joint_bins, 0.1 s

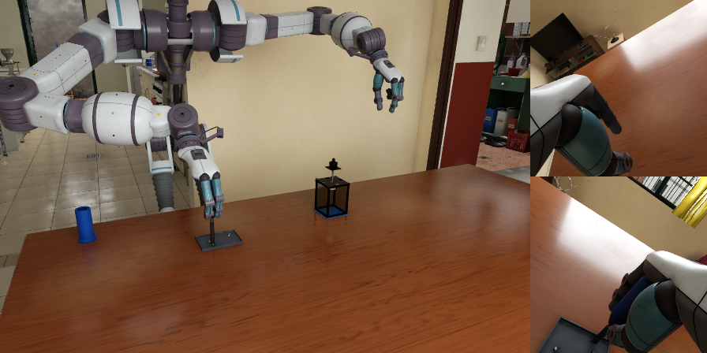R joints 79 41 -84 112 18 -73 82, 704 -71 106, 16 3 -99, 99 -2 16, 17, tips 21 37 153, 33 75 154, 8 74 155. L joints 90 111 -81 118 76 -44 27, 476 648 295, 0 0 -100, -98 -18 0, 19, tips 21 -31 153, 23 -85 155, 8 -54 93. Torso joints 502. Base. Camera 1620 -302 522, -87 36 -33, 39 92 0

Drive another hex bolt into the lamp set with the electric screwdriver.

128 128 128 128 128 128 128 5 128 128 128 128 128 128 128 128 128 128 128 128 128 128 128 128 39 128 128 128 128 128 128 128 128 128 128 128 128 128
